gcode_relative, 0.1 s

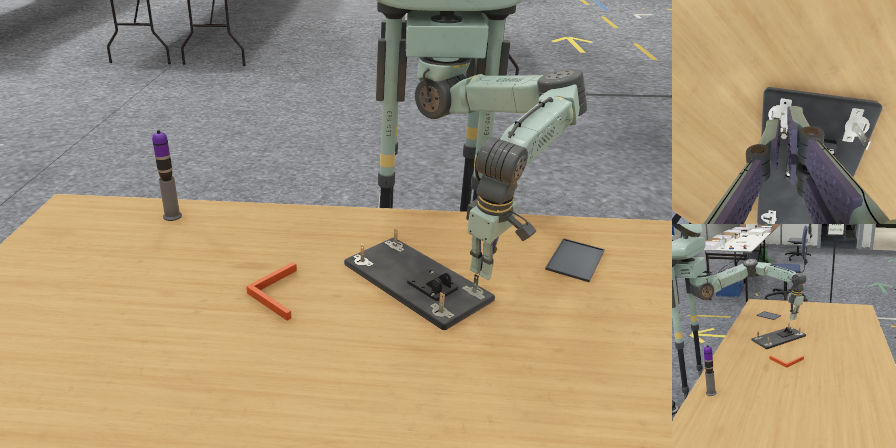R 774 67 93, -13 -1 -99, 77 -63 -9, 6. Base. Camera 1838 -119 788, -86 -9 -50, -10 100 -1

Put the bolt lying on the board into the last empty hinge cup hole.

G91 G1 X0.5 Y2.1 Z-8.5 A0.1 B-0.1 C0.3 S0.0
